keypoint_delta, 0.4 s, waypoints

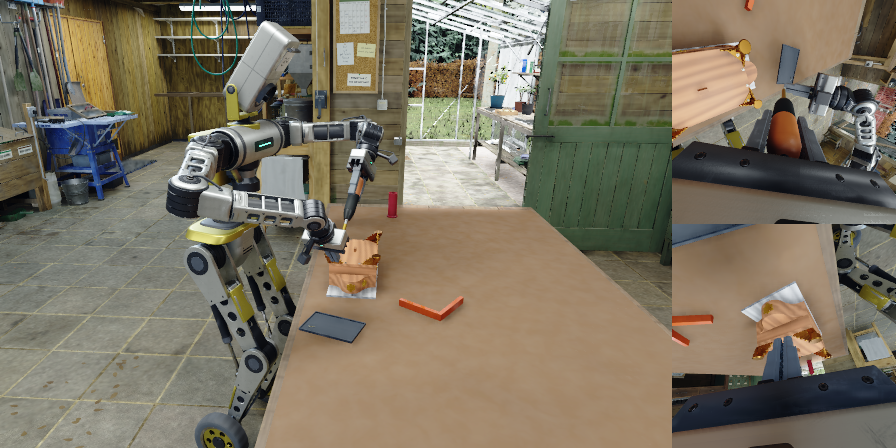R -2 503 1185, 25 77 59, -92 0 40, 2. L 55 359 1317, -27 75 -61, -35 -66 -66, 34. Base. Camera 646, 0 32 95, 100 0 0

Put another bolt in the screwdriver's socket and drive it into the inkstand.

R499497506496500502504500498 L500499501503507505496494492 B500500500
